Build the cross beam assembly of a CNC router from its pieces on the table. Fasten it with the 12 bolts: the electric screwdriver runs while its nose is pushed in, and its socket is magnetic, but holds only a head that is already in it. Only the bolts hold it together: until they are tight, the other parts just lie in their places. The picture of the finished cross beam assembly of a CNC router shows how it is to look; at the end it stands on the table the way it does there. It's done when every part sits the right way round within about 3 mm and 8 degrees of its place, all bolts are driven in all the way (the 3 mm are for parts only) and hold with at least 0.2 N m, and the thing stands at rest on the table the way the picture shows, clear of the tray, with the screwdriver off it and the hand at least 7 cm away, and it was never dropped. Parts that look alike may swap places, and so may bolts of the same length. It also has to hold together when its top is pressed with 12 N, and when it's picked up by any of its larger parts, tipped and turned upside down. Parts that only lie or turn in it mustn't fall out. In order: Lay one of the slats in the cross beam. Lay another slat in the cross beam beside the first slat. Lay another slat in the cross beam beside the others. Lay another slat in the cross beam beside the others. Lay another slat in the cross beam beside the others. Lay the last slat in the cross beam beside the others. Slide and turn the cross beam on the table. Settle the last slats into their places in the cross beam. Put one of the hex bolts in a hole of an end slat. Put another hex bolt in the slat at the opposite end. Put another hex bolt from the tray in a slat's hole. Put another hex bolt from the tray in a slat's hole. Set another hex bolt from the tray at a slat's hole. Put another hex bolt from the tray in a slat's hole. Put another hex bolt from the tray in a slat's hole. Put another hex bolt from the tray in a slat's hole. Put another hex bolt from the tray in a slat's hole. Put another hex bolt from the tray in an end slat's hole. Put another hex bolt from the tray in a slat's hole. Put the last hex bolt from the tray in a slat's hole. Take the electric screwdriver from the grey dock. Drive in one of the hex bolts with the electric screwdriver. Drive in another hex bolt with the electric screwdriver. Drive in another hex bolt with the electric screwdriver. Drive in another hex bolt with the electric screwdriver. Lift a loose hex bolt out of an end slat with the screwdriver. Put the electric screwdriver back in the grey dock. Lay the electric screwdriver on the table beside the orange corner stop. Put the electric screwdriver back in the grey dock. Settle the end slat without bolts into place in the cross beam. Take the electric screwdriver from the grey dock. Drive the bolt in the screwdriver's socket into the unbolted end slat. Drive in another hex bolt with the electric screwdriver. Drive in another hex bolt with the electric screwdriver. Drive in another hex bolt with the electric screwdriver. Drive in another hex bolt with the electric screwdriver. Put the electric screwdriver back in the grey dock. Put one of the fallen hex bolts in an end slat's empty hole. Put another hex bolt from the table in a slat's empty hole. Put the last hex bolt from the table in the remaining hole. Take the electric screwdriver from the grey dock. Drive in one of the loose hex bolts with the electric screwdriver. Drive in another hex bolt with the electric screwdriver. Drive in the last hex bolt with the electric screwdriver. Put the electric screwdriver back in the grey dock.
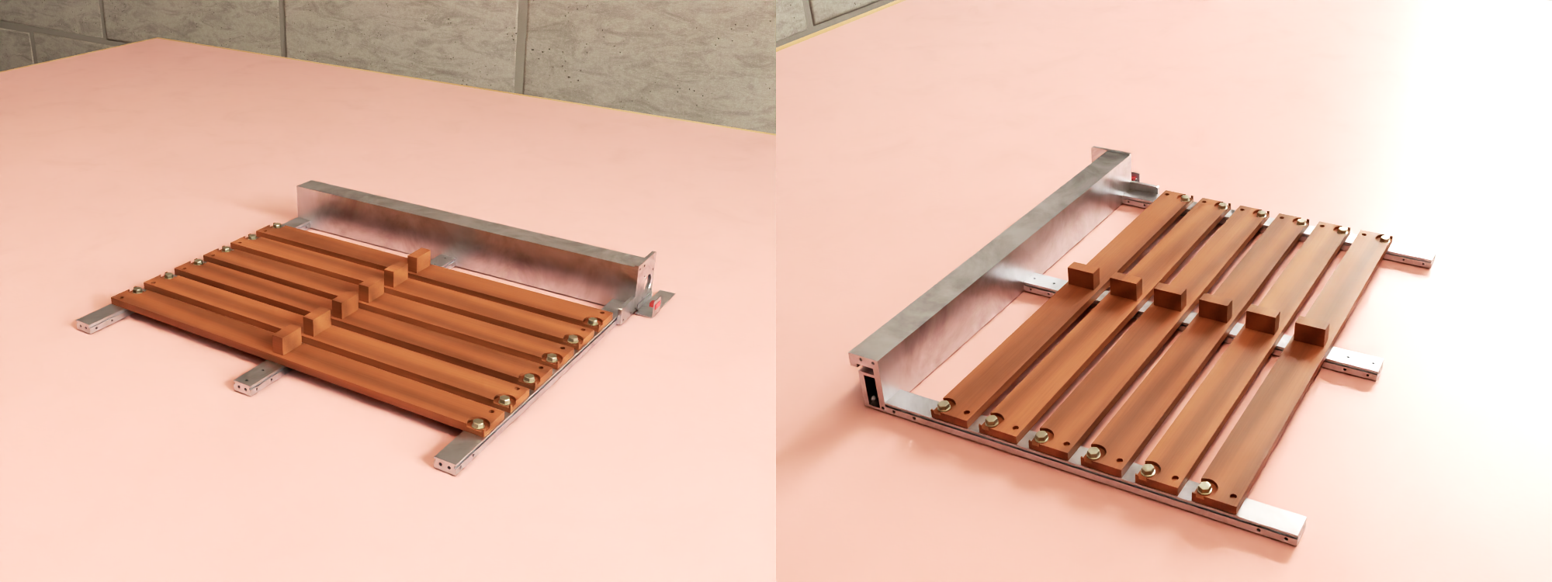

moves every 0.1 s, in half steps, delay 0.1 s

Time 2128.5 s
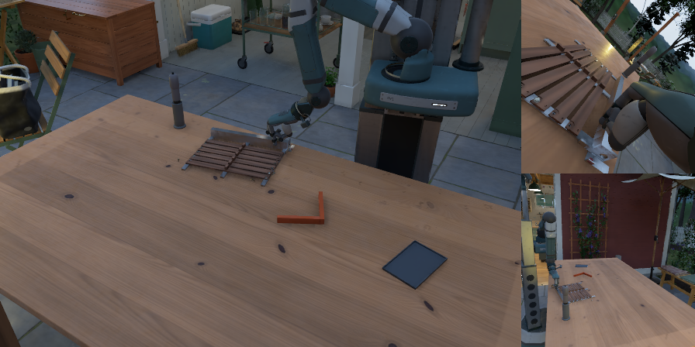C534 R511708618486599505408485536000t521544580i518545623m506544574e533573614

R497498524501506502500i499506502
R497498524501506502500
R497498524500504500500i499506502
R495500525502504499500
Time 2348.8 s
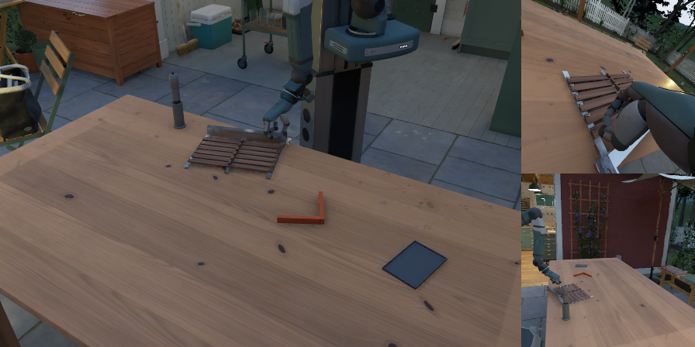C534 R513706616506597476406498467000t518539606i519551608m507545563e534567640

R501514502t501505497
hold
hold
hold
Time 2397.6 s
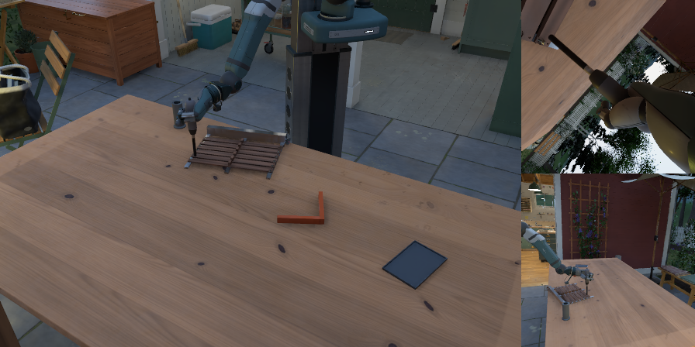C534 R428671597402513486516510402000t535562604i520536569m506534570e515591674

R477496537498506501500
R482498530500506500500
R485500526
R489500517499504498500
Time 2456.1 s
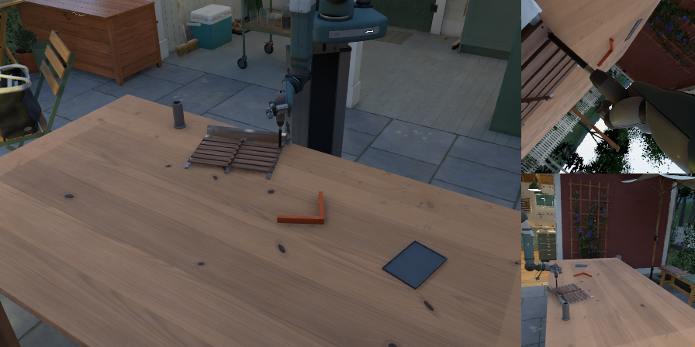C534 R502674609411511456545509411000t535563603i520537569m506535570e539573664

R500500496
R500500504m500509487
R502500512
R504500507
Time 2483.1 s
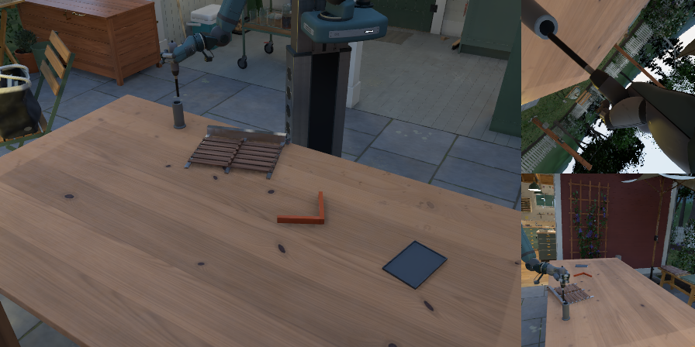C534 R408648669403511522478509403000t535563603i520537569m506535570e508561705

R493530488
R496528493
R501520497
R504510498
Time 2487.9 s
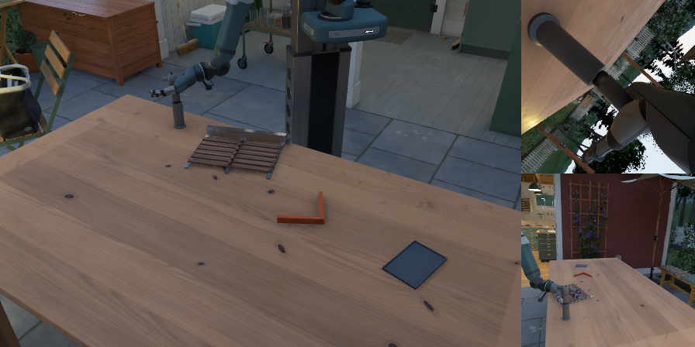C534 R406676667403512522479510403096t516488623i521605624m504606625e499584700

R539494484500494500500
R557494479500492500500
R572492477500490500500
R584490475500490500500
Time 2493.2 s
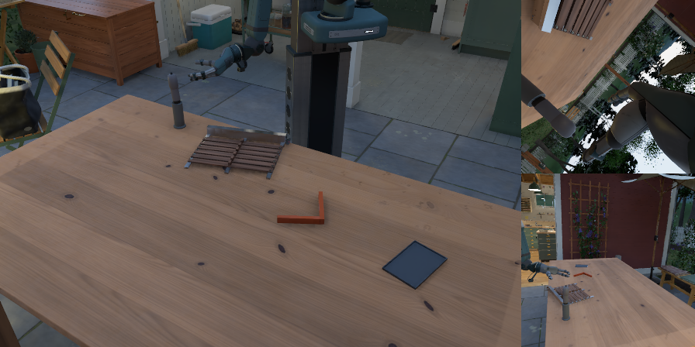C534 R442656656401512506495510401095t515492624i520601626m504603626e516558695

Rt504536459i499462498m502457455
Rt502514468i500477497m502481466
hold
Rt501501495i500495499m500498493
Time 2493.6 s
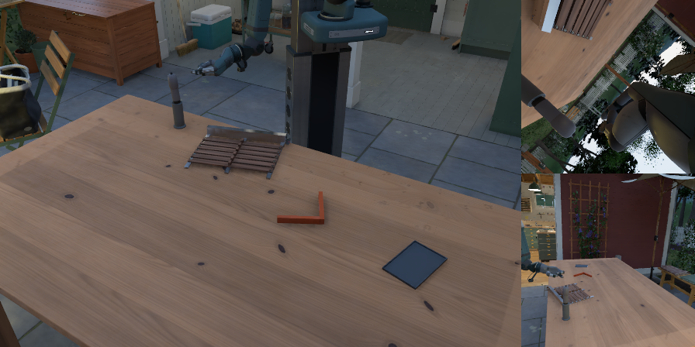C534 R442656656401512506495510401000t520544585i517554626m506544580e516558695

Rt501500497i501494498m500500495
Rm500500497
R502500499500500500500
R514498492496498497500
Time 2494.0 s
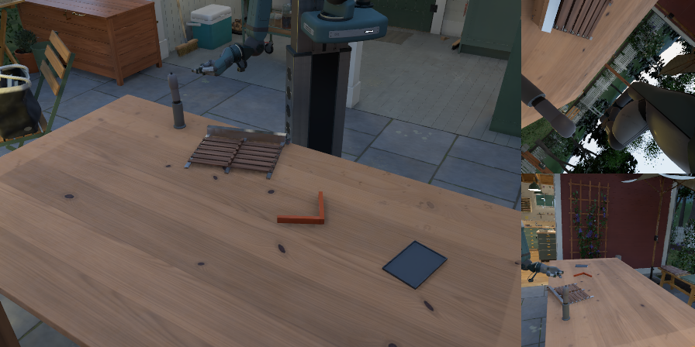C534 R442656656401512506495510401000t521545581i517548624m506544575e516558695

R531496481493496490500
R551494472489494483500
R565494469487494475500
R570492469484494470500
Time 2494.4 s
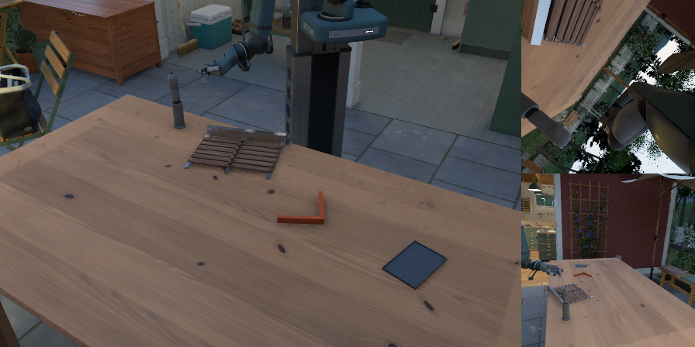C534 R449656653402519502498505400000t521545581i518547624m506544575e519555694

R569492472483496468500
R564494475482498467500
R560496477482500467500
R557498479484502466500
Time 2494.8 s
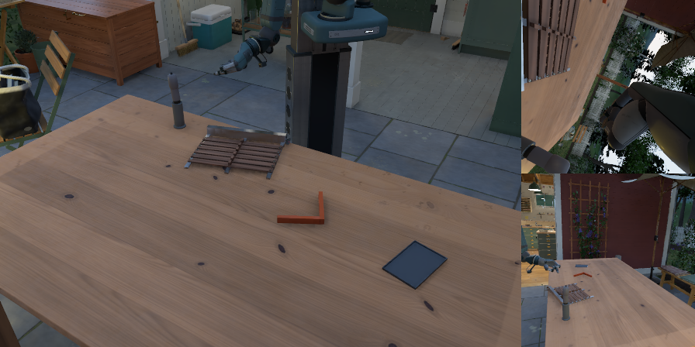C534 R464655647409541496501492400000t521545581i518548624m506544575e528547694

R552496479486502465500
R551496481486504466500
R551498484486506466500
R551498486488506465500
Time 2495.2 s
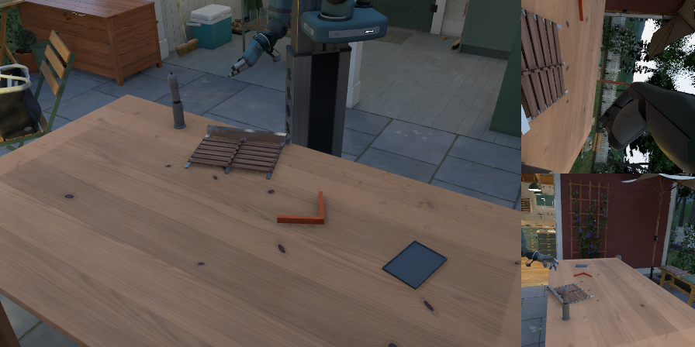C534 R476655643422562492495481402000t521545581i518548624m506544575e535542696

R550496487488508465500
R551498489488510465500
R552500490490510465500
R552506490490510465500
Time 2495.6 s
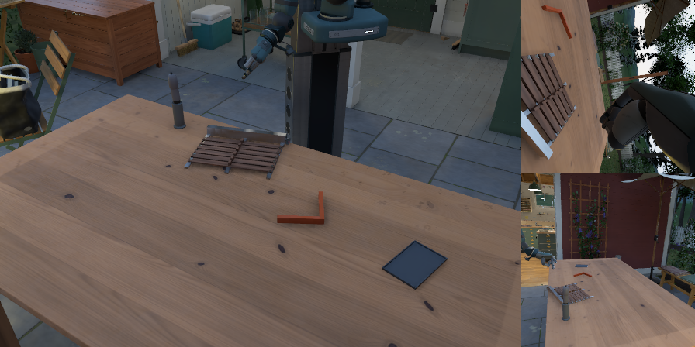C534 R487656640440579489483474405000t521545581i518548624m506544575e542537698

R550514491491512466500
R549524494493514465500
R546532496493516465500
R540546499494516467500
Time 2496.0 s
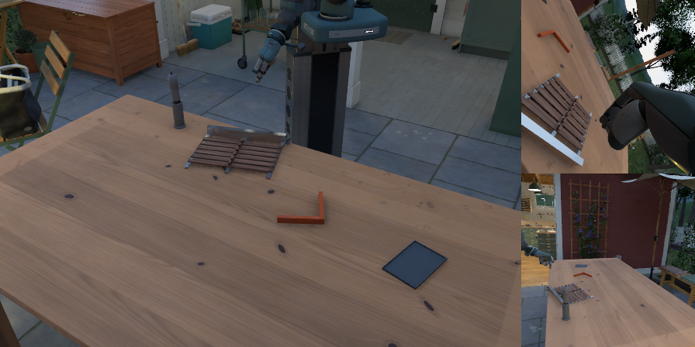C534 R499659639461591488468474409000t521545581i518548624m506544575e545535698

R532558501495518469500
R521574500496520471500
R512588501496522472500
R504590500497516481500
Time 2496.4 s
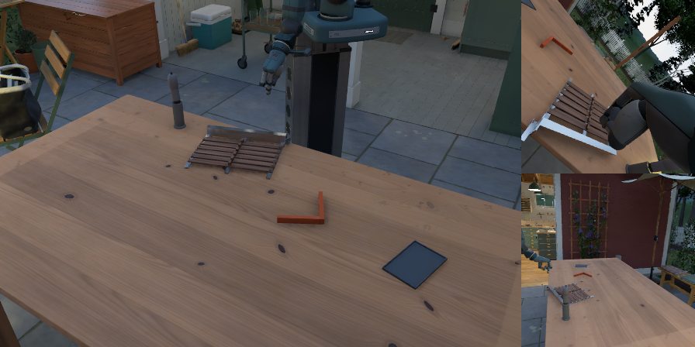C534 R506672639482598488450480416000t521545581i518548624m506544575e542541691

R500586500497510490500
R500574500500504496500
R500562500
R500548500
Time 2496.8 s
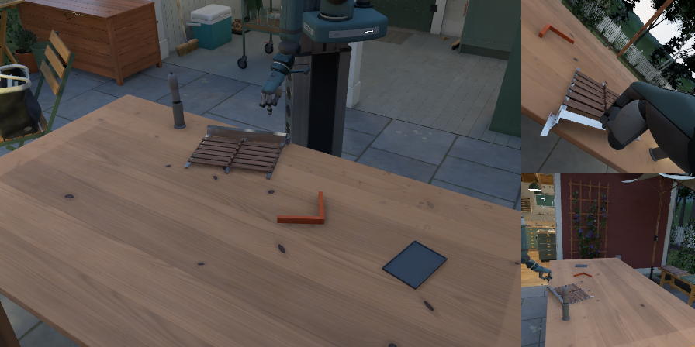C534 R507691639491599488441485421000t521545581i518548624m506544574e533556680

R500534500
R500520500
hold
hold
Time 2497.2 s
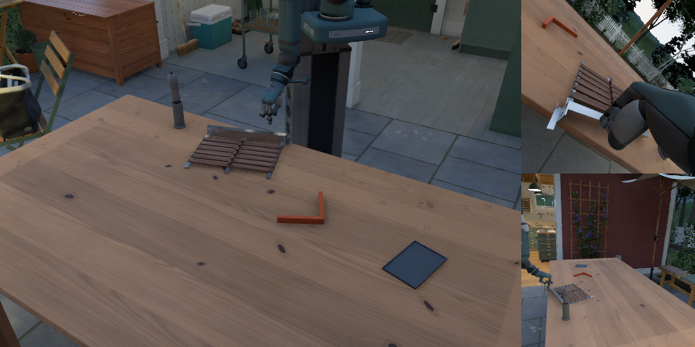C534 R507699638491599488441485421000t521545581i518548624m506544574e530563676

hold
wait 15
R500504500
R500516500
R499528498
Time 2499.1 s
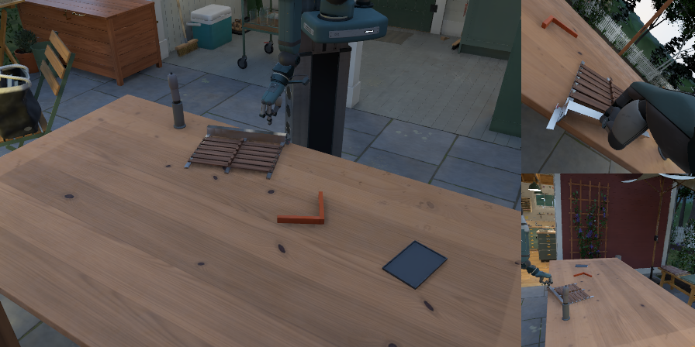C534 R507699638491599488441485421000t521545581i518548624m506544574e530564675

R501534497
R501532497
R500524496
R499518494
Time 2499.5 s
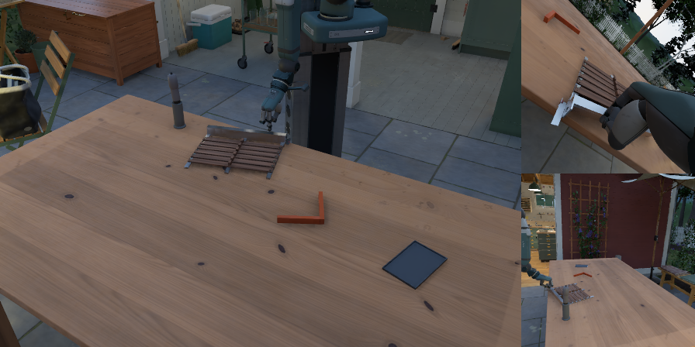C534 R507706638491599488441485421000t521545581i518548624m506544574e528570673

hold
R499502498
Ri499503501
hold
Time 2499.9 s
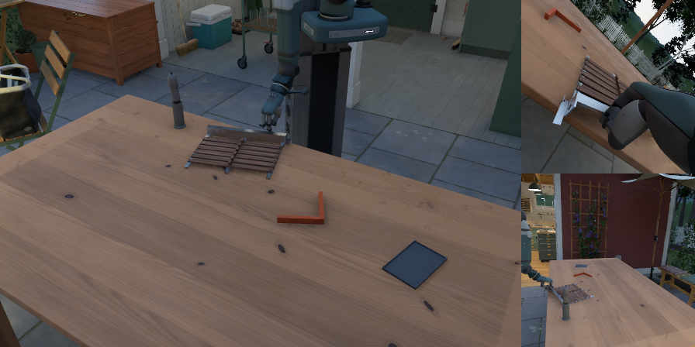C534 R507708637491599488441485420000t521545581i517547624m506544574e528572672

R500500500
hold
R500500496
R498500488500498500500
R496500480
R496500475500498500500i499503501
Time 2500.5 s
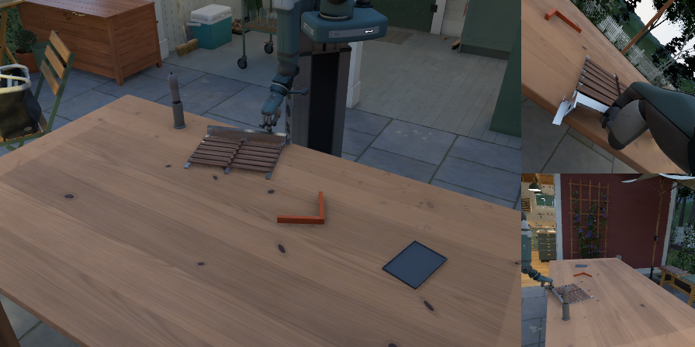C534 R507708636491599488442485420000t521545581i518546624m506544574e528572672

R496502475500498500500i499503501
R494500476500498500500i499504501
R493500474i499506502
R493500474500498500500i499508503
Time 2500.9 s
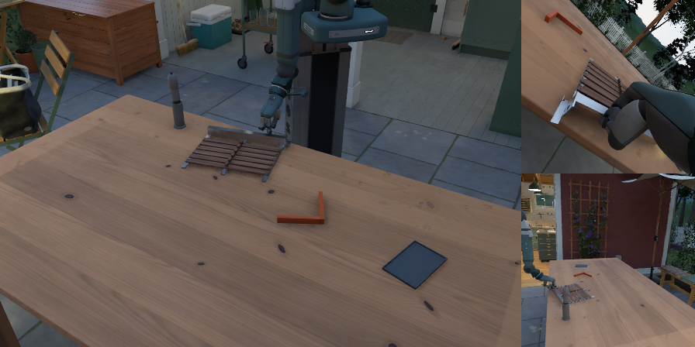C534 R506708631492599488443485419000t521545581i518542622m506544574e529572670

R493500474i498509503
R492502473499498503500i498510503
R490502473
R489502476500498500500i498510504
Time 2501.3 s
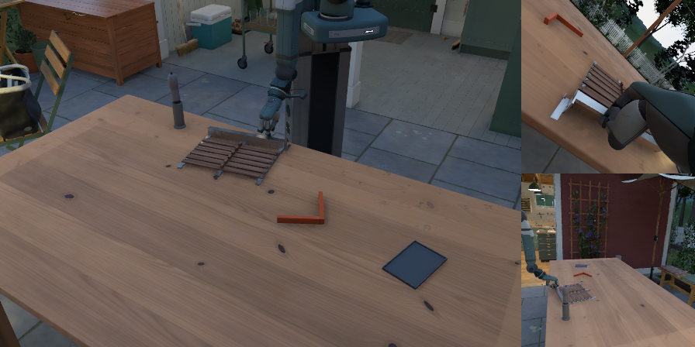C534 R505708626491599487445484418000t521545581i518542621m506544574e530573670

R490502478i499507503
R490502481i498510504
Ri498508503
R497498499i499507503
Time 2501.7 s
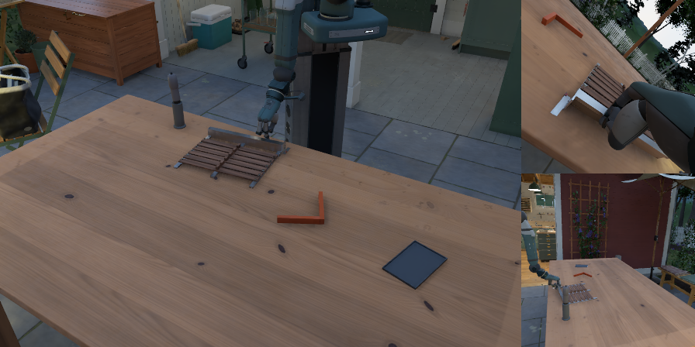C534 R504708623492599487445485418000t521545581i518542621m506544574e530573669

R503486505
R503472505i499505502
R502470504i500499500
Ri500499500
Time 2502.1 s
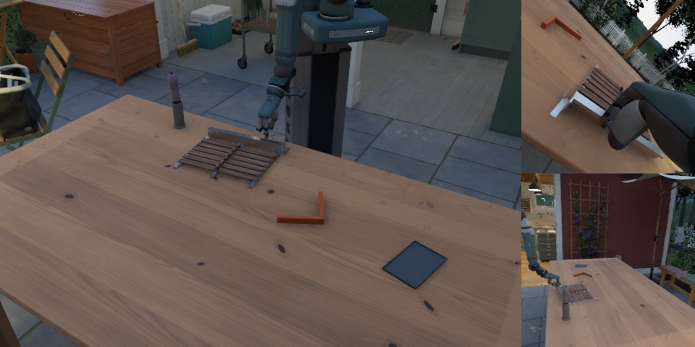C534 R504704624491599487445484418000t521545581i517548624m506544574e531570670

hold
hold
R501500502
hold
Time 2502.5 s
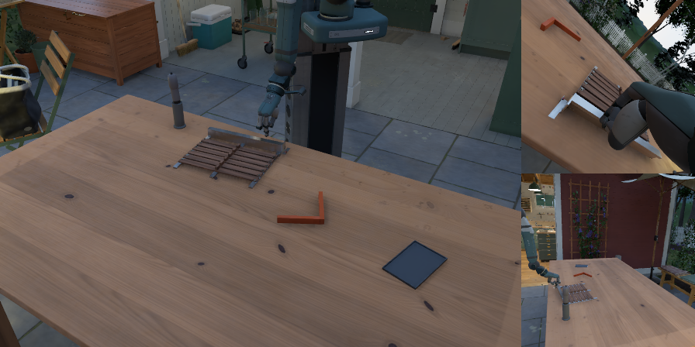C534 R504703624492599487445485418000t521545581i517547624m506544574e531569671

R500496500
R499480498
R499460498
R499438498
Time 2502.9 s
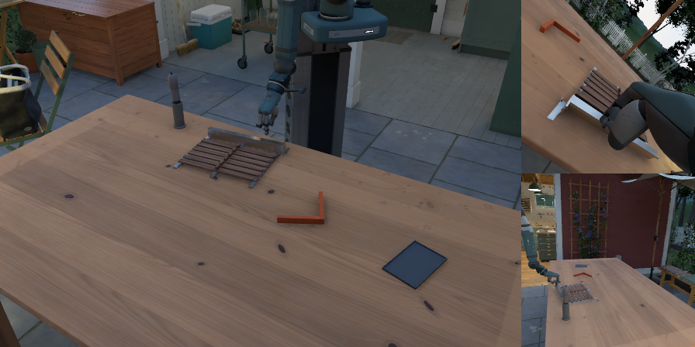C534 R504700624492599487445485418000t521545581i517547624m506544574e532567672

R495426498
R477424492500502500500
R457432484500506500500
R435456476500508500500
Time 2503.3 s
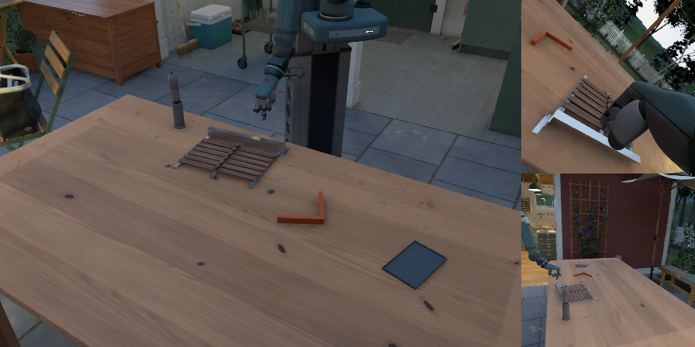C534 R501684622491599487444484419000t521545581i517547624m506544574e535555679

R420482473502510499500
R411496473500510500500
R410500476500510500500
R410500480500510500500
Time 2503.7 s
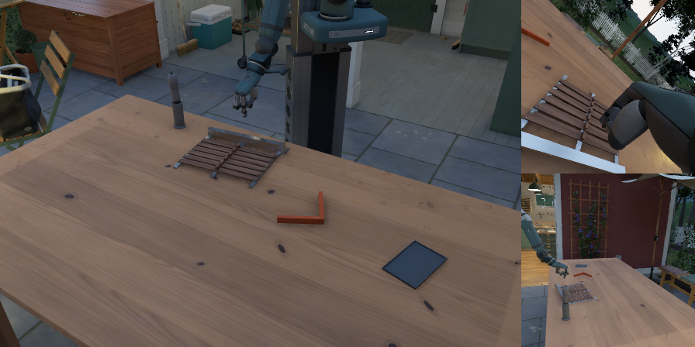C534 R483680616491599488438485423000t521545581i517547624m506544574e532555681

R408500486498512501500
R416502491498510501500
R426502494501508502500
R440500498501506502500
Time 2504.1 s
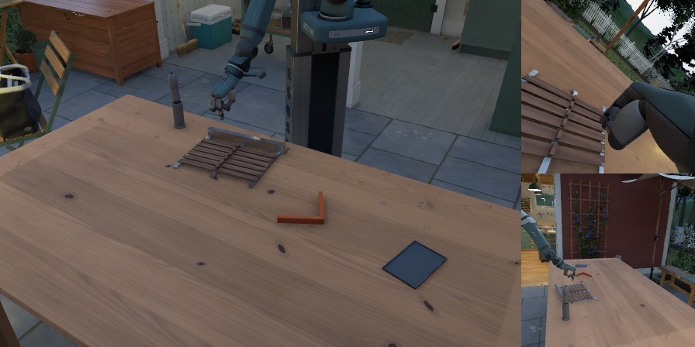C534 R465681613490599489432485428000t521545581i517547624m506544574e524562681

R450498500498506501500
R459500499498506501500
R470502498
R484502500
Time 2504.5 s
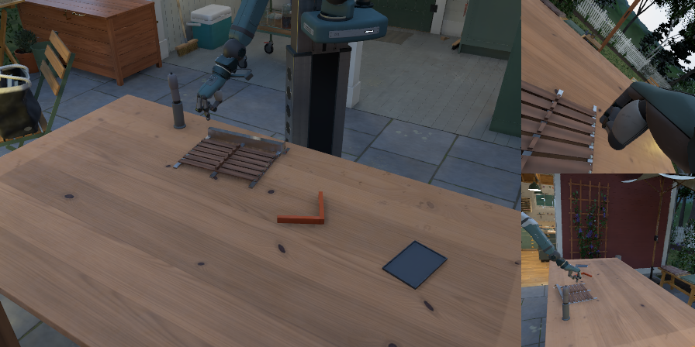C534 R455681613490599489429485431000t521545581i517547624m506544574e520566682

hold
hold
hold
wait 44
R502488499
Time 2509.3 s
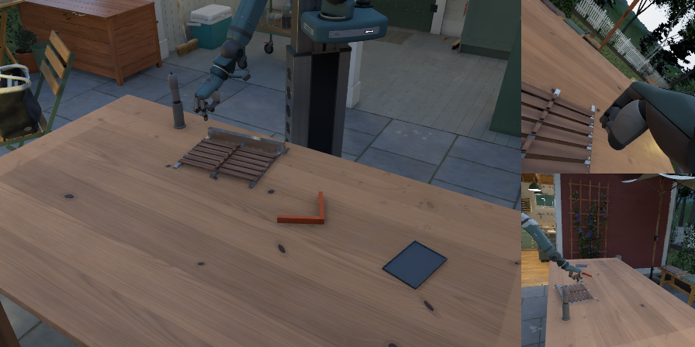C534 R453681613489599489429485431000t521545581i517547624m506544574e519568682

R507472496
R524466485500496500500
R547472473500490500500
R566484462500488500500
